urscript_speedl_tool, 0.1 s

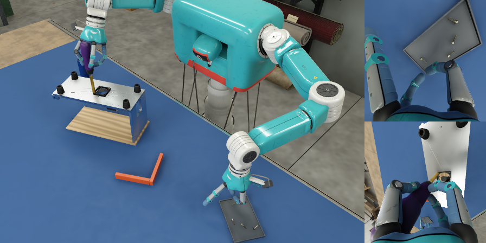R -309 621 993, -21 90 -37, 93 30 22, 24, tips 0 -22 121, 16 0 118, 0 15 118, -20 0 120. L 165 864 628, 0 100 0, 35 0 -94, 6, tips 0 10 111, 96 0 108, 0 -10 111, -96 0 108. Base. Camera 910, 0 66 75, 100 -1 0

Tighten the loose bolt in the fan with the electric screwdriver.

speedl(in_tool([0.000, 0.000, 0.000, 0.00, 0.00, 0.00]), a=5) # right
rq_move(237) # right
set_thumb([0.000, 0.000, 0.000]) # right
set_index([0.000, 0.000, 0.000]) # right
set_middle([0.000, 0.000, 0.000]) # right
set_ring([0.000, 0.000, 0.000]) # right
speedl(in_tool([0.000, 0.000, 0.000, 0.00, 0.00, 0.00]), a=5) # left
rq_move(242) # left
set_thumb([0.000, 0.000, 0.000]) # left
set_index([0.000, 0.000, 0.000]) # left
set_middle([0.000, 0.000, 0.000]) # left
set_ring([0.000, 0.000, 0.000]) # left
set_base([0.000, 0.000, 0.00])
